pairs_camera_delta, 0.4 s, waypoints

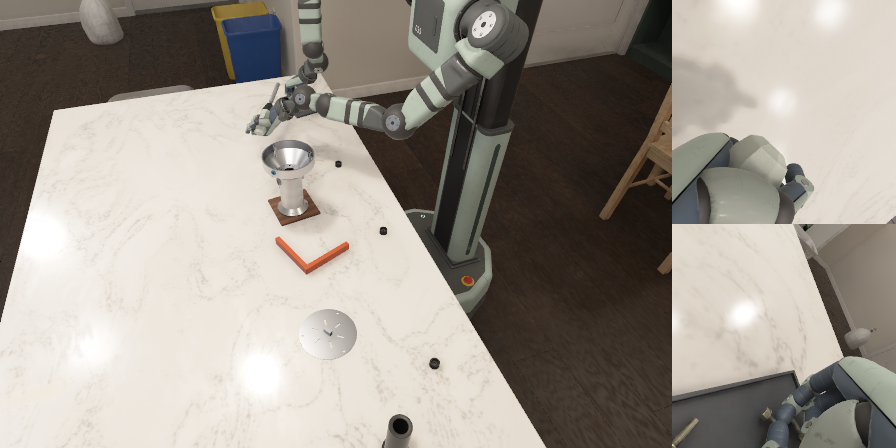R -146 -438 1655, 1 67 74, -84 -39 36, 0, tips 15 34 89, 16 45 91, 5 37 53, -8 36 47. L -270 -293 1358, -100 -4 -5, 6 -60 -79, 0, tips 31 -50 88, 17 -30 65, 5 -27 62, -7 -24 58. Base. Camera 1613, -1 -71 -70

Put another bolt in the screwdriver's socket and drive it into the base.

R: position x=+0 y=-4 z=-4 thumb thumb_x=+1 thumb_y=+9 thumb_z=-5 index index_x=+2 index_y=-10 index_z=-6 middle middle_x=+0 middle_y=+0 middle_z=+0 ring ring_x=+0 ring_y=-1 ring_z=+1 | L: position x=+0 y=+0 z=+0 rotation rx=+0.2 ry=+0.2 rz=-0.2 thumb thumb_x=-2 thumb_y=-11 thumb_z=-7 index index_x=+1 index_y=-6 index_z=-23 middle middle_x=+1 middle_y=-9 middle_z=-18 ring ring_x=+0 ring_y=-11 ring_z=-18 | base forward=+0 left=+0 turn_left=+0.0
